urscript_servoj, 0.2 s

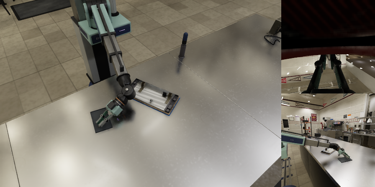R joints 12 74 133 133 -73 -63 -83, 772 -358 792, 17 -91 -37, 98 18 0, 11. Torso joints 580. Base. Camera 1359 -471 1647, -56 36 -74, 55 84 -1
servoj([0.2175, 1.2990, 0.133, 0.133, -1.2744, -1.1075, -1.4468])
rq_move(225)
set_torso([0.580])
set_base([0.000, 0.000, 0.0000])

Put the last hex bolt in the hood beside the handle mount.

servoj([0.2173, 1.2952, 0.135, 0.135, -1.2738, -1.1227, -1.4373])
